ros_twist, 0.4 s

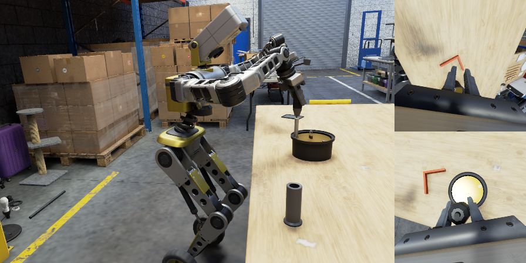R 486 -41 227, 36 31 -88, 64 -76 0, 34. L 406 299 275, 43 0 -90, 90 0 43, 19. Base. Camera 649 -1258 467, -44 85 -28, 89 45 -6

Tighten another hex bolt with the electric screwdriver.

right_twist: {linear: {x: 0.000, y: 0.000, z: -0.003}, angular: {x: 0.00, y: 0.00, z: 0.00}}
right_gripper: {position: 0.024}
left_twist: {linear: {x: 0.000, y: 0.000, z: 0.000}, angular: {x: 0.00, y: 0.00, z: 0.00}}
left_gripper: {position: 0.019}
cmd_vel: {linear: {x: 0.000, y: 0.000}, angular: {z: 0.000}}
